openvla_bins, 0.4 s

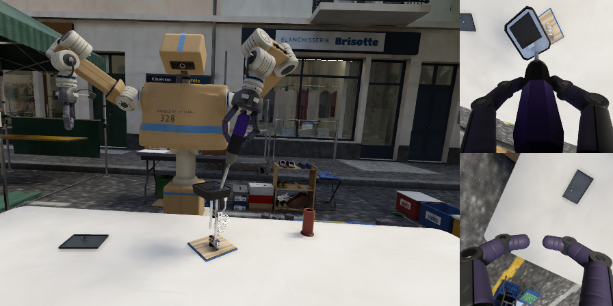R -570 -81 824, -4 99 14, 46 14 -88, 14, tips 0 -16 130, 0 15 130. L 18 -38 681, -30 95 4, 94 29 16, 27, tips 0 23 146, 0 -20 146. Base. Camera 409, 4 -99 -14

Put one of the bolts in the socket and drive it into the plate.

128 128 128 128 128 128 30 128 128 128 128 128 128 115 125 126 130 132 108 25 128 128 128 128 128 128 128 128 128
